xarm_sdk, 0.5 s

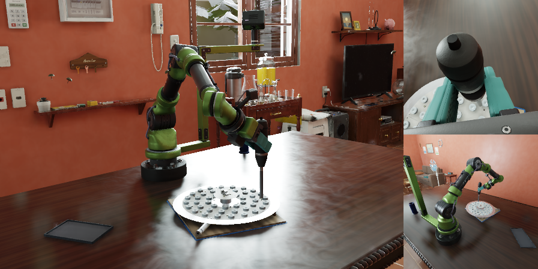R 476 20 952, -5 79 -62, 100 7 1, 36. Camera 1256 -786 1228, -77 60 -21, 62 79 -3
arm.set_servo_cartesian([476.3, 20.5, 952.3, 179.3, -52.0, 94.5])
arm.set_gripper_position(328)

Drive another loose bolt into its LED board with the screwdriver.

arm.set_servo_cartesian([480.2, 15.4, 952.3, 179.1, -52.1, 94.6])
arm.set_gripper_position(240)
